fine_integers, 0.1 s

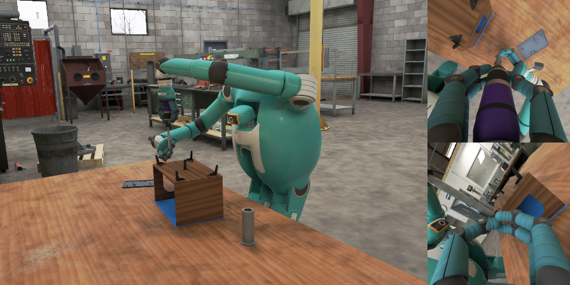R 397 -195 942, 17 99 0, 59 -10 -80, 0, tips 0 -4 128, 12 3 129, -12 4 130. L 399 -202 1080, -2 -1 -100, 42 -91 0, 21, tips 0 19 144, 12 -20 146, -12 -18 146. Base. Camera 1099 1338 1319, -51 -84 -20, -85 52 -3
39685,-19492,94174,-15629,-3734,-6366,0,0,-422,12801,1151,311,12935,-1152,392,12958,39900,-20169,108019,30637,6793,-396,2100,0,1944,14433,1152,-1959,14609,-1152,-1775,14573,0,0,0

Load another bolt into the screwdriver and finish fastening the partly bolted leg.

39667,-19472,94189,-15630,-3741,-6365,0,0,-158,12619,1152,144,12852,-1151,218,12840,39914,-20167,108328,30623,6792,-396,611,0,-1002,12887,1151,558,13544,-1152,269,13698,-8,7,0
